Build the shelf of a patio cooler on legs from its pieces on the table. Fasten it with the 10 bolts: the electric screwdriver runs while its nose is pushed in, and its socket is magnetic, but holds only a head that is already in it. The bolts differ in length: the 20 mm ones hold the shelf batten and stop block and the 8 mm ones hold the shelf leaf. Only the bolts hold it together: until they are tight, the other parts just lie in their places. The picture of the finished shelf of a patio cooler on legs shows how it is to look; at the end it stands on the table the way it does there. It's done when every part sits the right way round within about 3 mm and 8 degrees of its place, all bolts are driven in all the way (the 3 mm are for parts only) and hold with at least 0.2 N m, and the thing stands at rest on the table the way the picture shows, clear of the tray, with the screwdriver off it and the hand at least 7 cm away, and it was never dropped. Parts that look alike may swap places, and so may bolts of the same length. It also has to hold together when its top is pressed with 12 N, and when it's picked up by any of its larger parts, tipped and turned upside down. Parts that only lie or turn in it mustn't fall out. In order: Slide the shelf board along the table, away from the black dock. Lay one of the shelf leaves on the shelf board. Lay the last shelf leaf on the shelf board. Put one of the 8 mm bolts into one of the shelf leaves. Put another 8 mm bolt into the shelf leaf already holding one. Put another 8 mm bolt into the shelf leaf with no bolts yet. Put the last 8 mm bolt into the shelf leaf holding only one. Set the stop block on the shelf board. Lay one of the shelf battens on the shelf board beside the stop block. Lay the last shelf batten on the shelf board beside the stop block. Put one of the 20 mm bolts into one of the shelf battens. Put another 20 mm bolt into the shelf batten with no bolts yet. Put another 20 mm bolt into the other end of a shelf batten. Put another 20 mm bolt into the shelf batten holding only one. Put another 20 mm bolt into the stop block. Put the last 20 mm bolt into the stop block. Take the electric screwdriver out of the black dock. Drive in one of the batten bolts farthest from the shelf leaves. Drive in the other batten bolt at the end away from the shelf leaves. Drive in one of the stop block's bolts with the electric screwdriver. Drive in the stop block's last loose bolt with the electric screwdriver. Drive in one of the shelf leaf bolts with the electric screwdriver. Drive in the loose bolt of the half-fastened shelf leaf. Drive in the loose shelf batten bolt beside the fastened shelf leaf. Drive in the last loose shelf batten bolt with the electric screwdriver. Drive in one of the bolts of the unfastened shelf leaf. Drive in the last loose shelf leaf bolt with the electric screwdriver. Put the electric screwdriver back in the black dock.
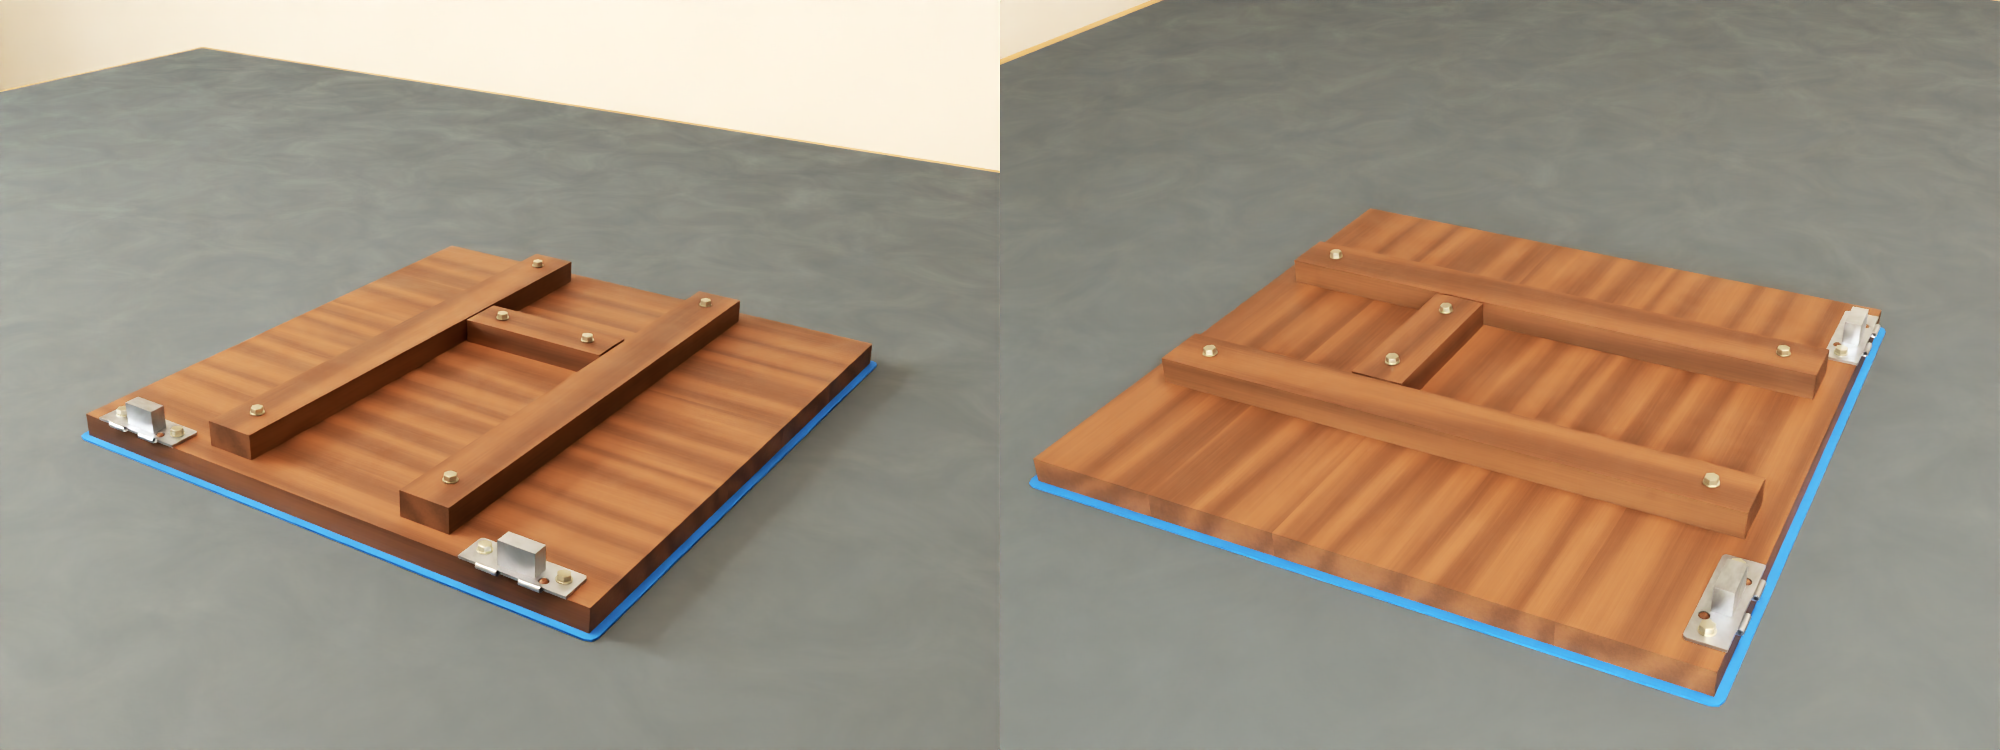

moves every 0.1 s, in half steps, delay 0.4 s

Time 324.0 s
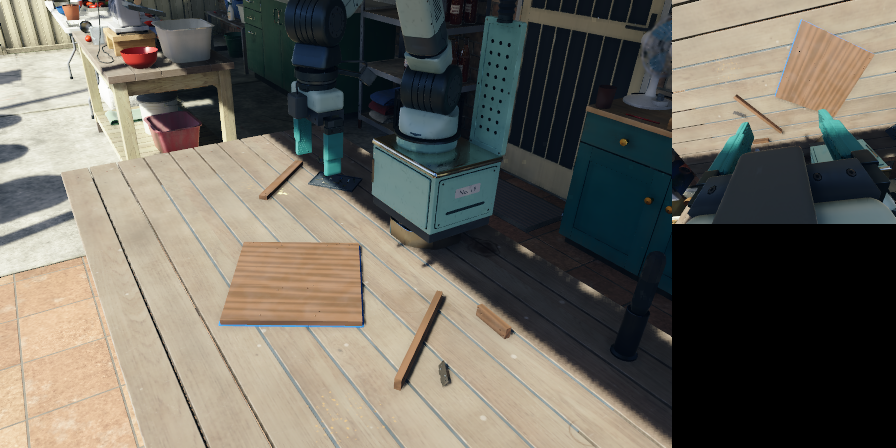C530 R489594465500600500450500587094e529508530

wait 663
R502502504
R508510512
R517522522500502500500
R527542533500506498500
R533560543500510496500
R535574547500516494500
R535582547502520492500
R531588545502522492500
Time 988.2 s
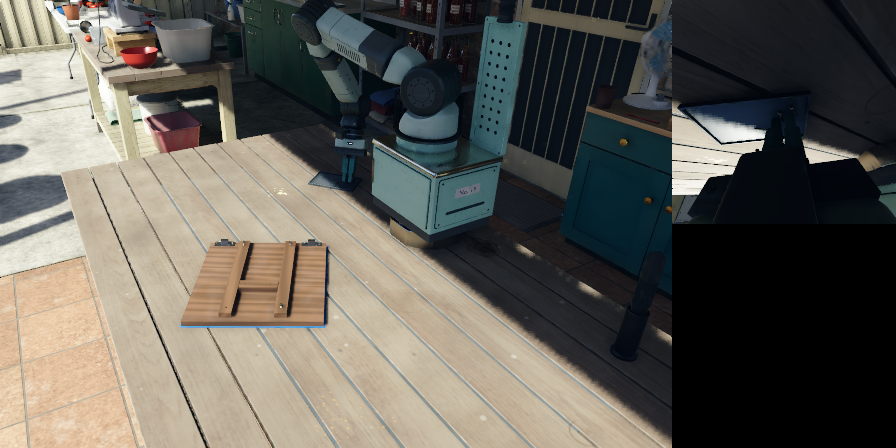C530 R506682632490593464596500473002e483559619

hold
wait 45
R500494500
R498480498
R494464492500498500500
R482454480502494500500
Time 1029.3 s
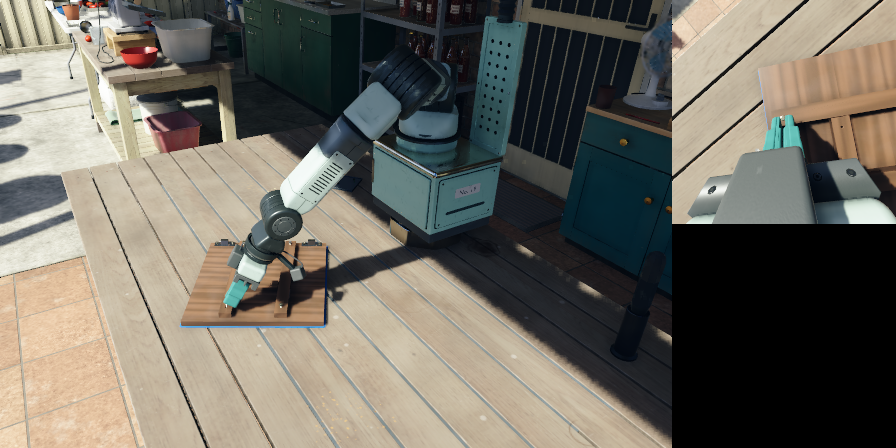C530 R442674470451587501501500600006e526564483

R500504500
R500500500
hold
hold
hold
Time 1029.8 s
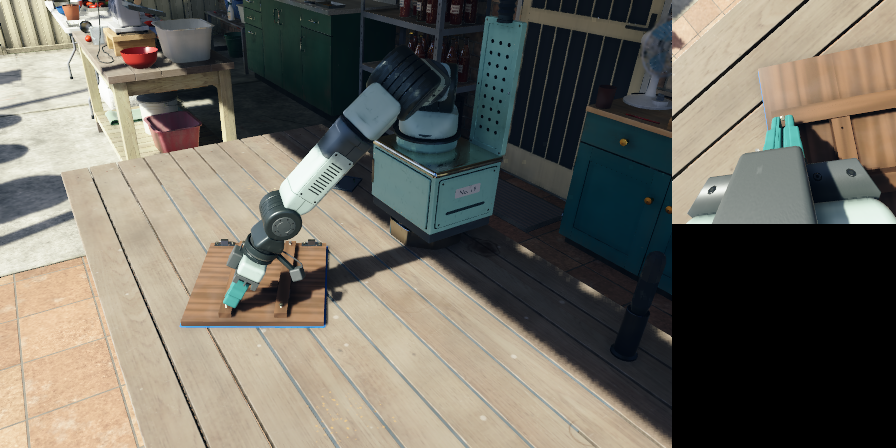C530 R442674470451587501501500600006e526564483

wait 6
R500498502
hold
R500500502
hold
hold
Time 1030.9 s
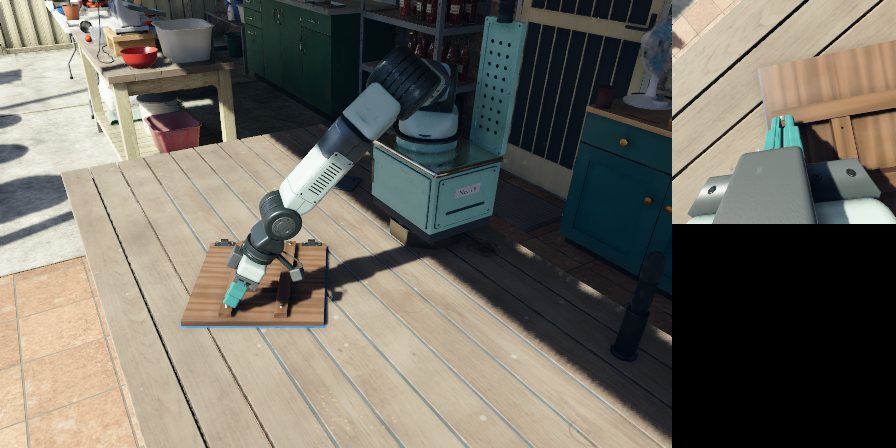C530 R442674470451587501501500600006e526564483

R500502500
hold
hold
hold
R502502500
hold
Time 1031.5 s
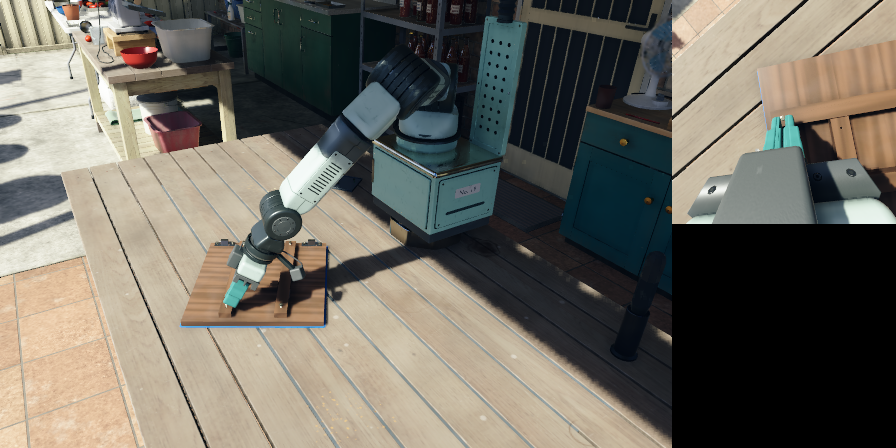C530 R442674471451587501501500600006e526564483

R502504500
R500500500
hold
hold
hold
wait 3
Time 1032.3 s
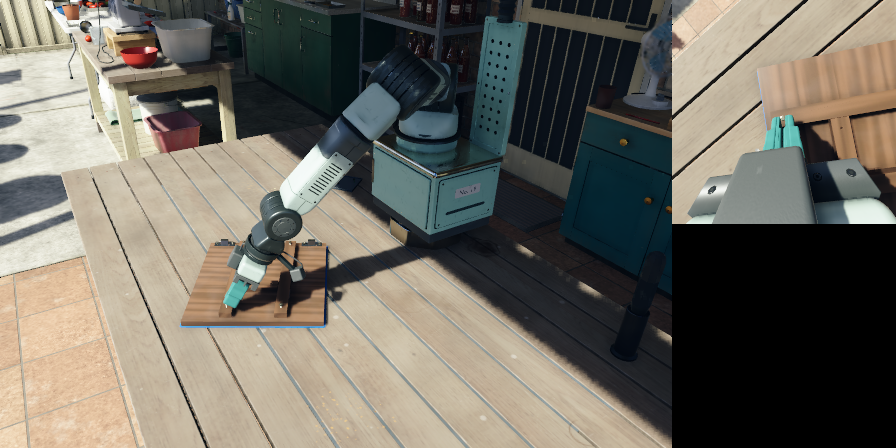C530 R442674471451587501501500600006e526564483

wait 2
R500502500
R500504500
hold
R500506500
R502506500
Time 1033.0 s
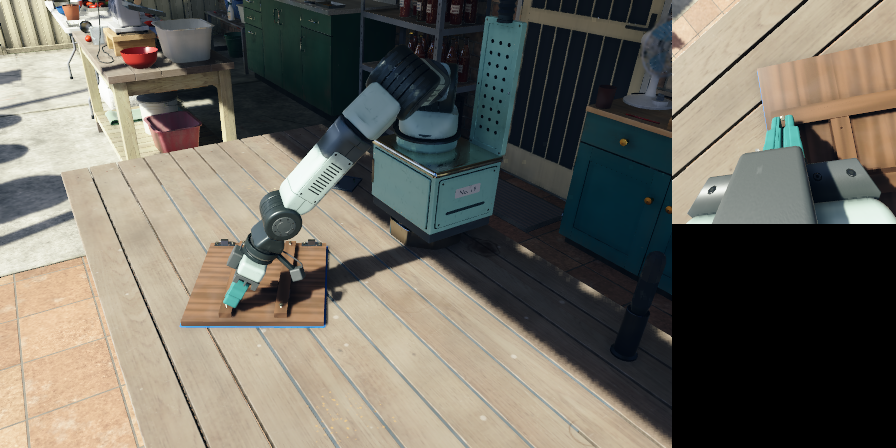C530 R442674471451587501501500600006e526564483

R502506500
R502506500500500500514
R500506500500500500505
hold
hold
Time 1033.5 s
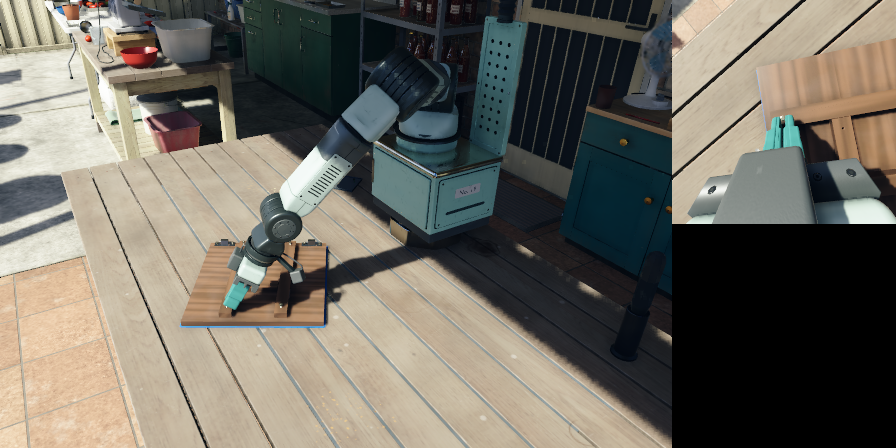C530 R442676471451587501501500600006e525565483

hold
hold
hold
hold
hold
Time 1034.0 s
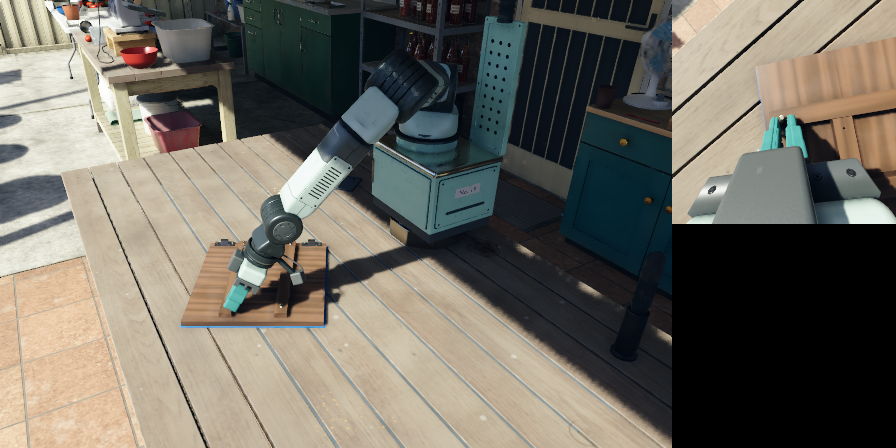C530 R442676471451587501501500600011e525566483

hold
hold
hold
hold
hold
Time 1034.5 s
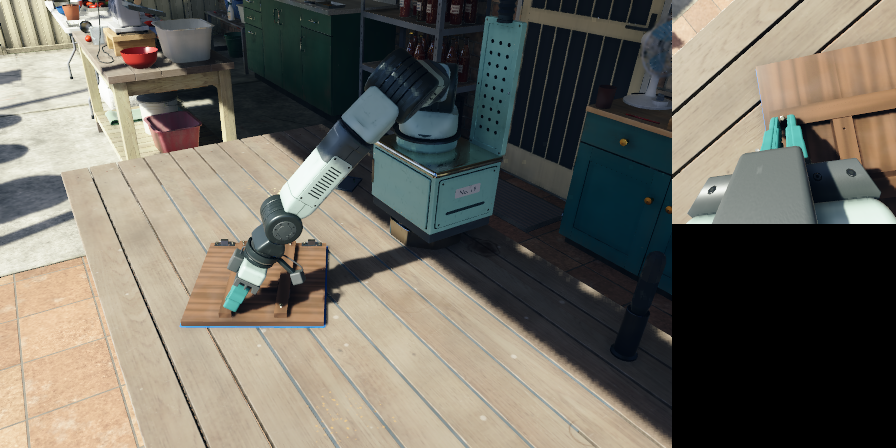C530 R442676471451587501501500600011e525566483

hold
hold
hold
hold
hold
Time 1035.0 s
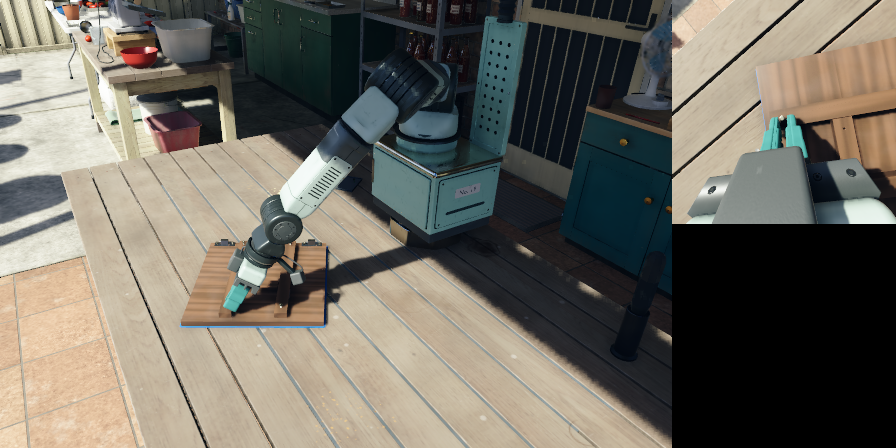C530 R442676471451587501501500600011e525566483

hold
hold
hold
hold
hold
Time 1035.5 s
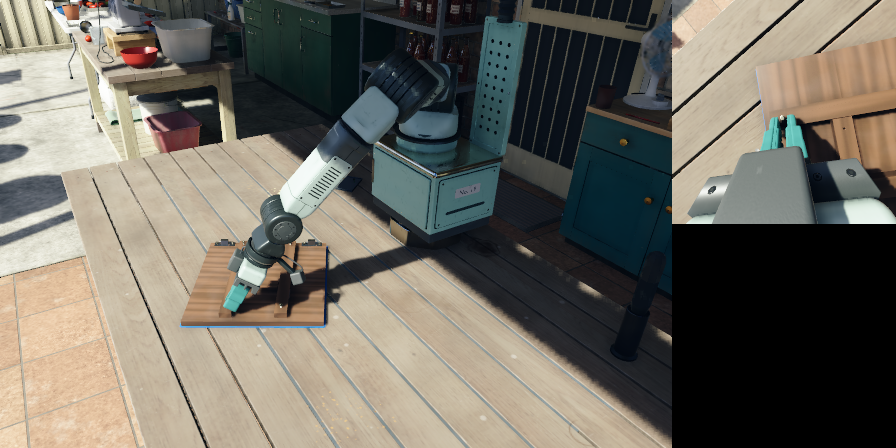C530 R442676471451587501501500600011e525566483

hold
hold
hold
hold
hold
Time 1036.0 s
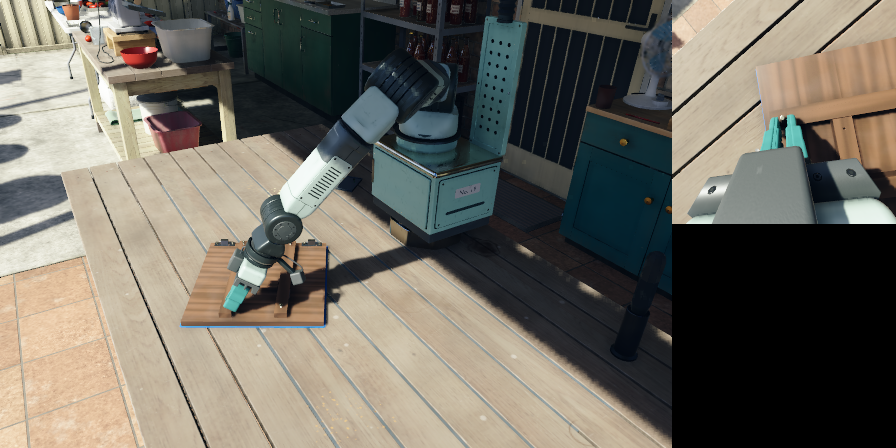C530 R442676471451587501501500600011e525566483

hold
hold
hold
hold
hold
